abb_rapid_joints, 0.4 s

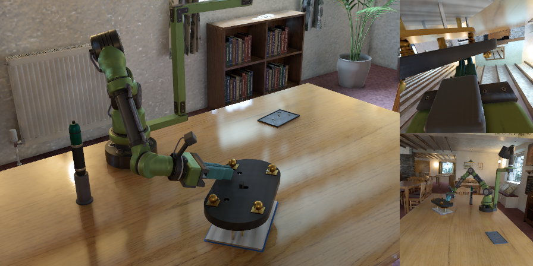R joints 37 42 19 107 44 81 14, 441 48 122, 27 92 -30, -96 28 0, 6. Camera 1268 -612 718, -74 52 -42, 58 81 -2
MoveAbsJ [37.2,42.2,19.3,106.9,44.4,81.3,13.9], vmax, fine, tool0;
g_MoveTo 6.0;

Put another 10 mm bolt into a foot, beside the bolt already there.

MoveAbsJ [31.6,32.7,16.3,107.9,41.0,76.9,25.3], vmax, fine, tool0;
g_MoveTo 0.0;
